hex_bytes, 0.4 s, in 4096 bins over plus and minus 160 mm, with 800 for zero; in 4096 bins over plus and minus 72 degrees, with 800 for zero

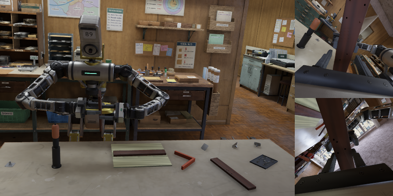R -235 496 1454, 100 0 7, -6 -50 86, 48. L -220 520 1470, -100 0 -7, -6 -50 86, 71. Base. Camera 1515, 2 28 96, 100 -6 0

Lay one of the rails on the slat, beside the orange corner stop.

800800800800800800A887FF802802800800800AF4800800800
